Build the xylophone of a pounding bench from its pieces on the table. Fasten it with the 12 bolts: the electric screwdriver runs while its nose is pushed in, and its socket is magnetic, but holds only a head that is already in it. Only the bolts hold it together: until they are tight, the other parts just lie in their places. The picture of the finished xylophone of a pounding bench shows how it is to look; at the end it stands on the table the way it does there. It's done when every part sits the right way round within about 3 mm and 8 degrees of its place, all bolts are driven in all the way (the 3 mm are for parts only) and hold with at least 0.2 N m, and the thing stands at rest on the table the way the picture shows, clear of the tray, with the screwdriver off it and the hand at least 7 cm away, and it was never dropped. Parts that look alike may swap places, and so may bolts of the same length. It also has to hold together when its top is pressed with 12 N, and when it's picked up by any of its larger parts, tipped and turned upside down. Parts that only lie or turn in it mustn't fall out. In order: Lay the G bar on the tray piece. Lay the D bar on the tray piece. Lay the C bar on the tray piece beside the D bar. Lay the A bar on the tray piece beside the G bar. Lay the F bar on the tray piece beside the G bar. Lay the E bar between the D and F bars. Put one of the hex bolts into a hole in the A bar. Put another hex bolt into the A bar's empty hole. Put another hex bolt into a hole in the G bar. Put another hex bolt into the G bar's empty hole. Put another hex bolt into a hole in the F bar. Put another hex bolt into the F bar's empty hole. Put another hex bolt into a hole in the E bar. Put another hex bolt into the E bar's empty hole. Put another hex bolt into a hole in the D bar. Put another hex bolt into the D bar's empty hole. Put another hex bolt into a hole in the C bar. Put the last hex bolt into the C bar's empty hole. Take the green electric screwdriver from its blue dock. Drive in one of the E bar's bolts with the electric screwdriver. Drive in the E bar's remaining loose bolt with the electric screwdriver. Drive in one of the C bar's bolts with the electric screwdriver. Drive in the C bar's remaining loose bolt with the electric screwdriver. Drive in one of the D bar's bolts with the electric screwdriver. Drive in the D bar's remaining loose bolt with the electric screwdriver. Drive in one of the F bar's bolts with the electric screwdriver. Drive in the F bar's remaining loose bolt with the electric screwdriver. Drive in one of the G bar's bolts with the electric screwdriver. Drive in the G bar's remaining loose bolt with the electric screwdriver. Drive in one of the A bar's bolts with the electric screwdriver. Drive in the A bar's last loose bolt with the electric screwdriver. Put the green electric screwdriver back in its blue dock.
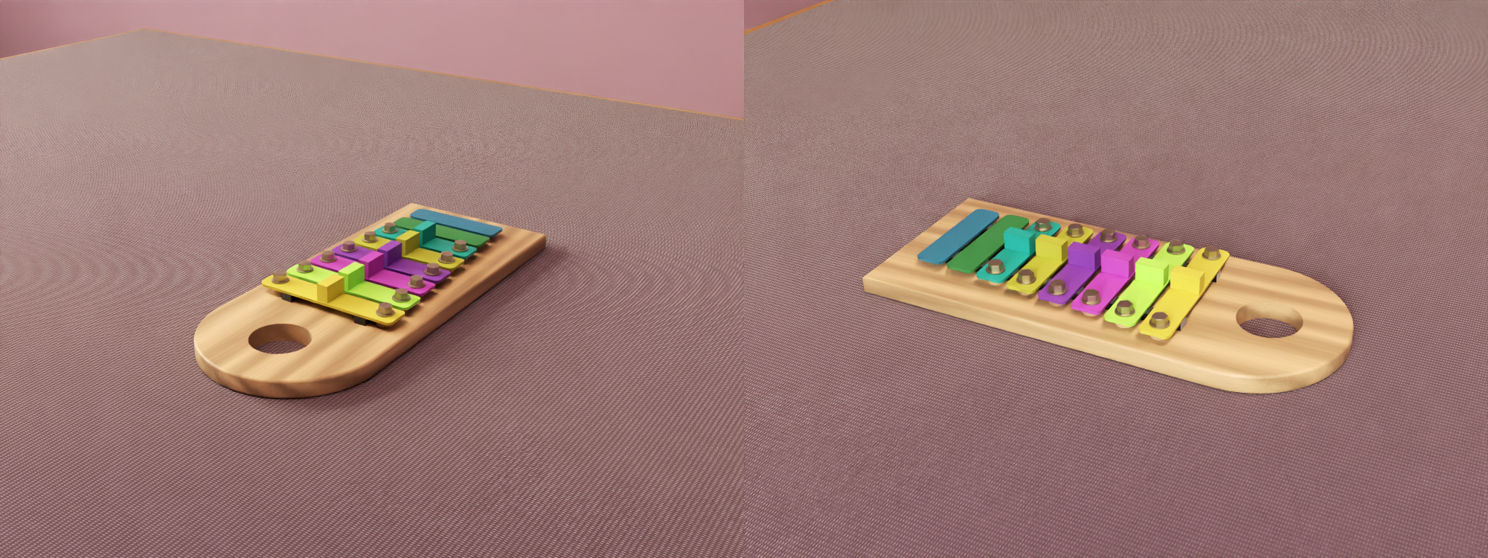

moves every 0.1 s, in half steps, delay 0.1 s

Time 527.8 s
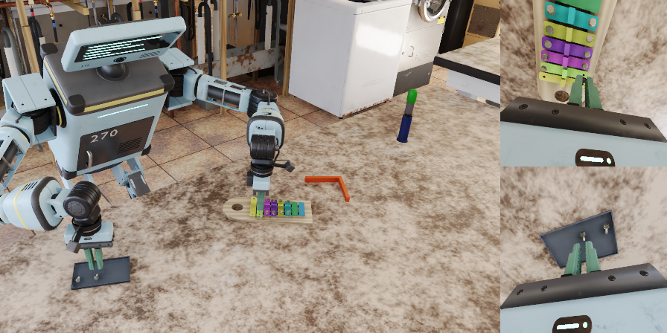C531 R402716479500600500401500489010e327674493 L512713545500600500495500400007e513659622

R500512502
hold
hold
hold
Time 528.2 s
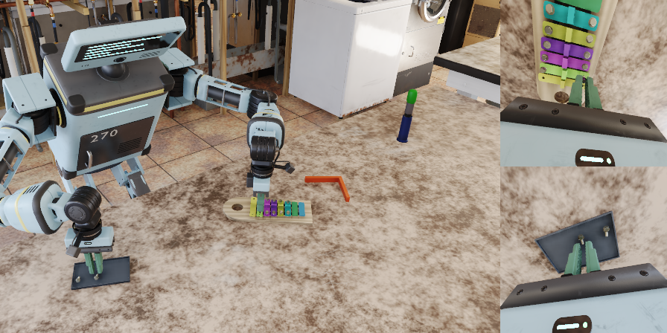C531 R402718479500600500401500489010e327675493 L512713545500600500495500400007e513659622

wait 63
R500502498 L498502500
R500504498 L496508499
R502508498 L498510498
R502510498
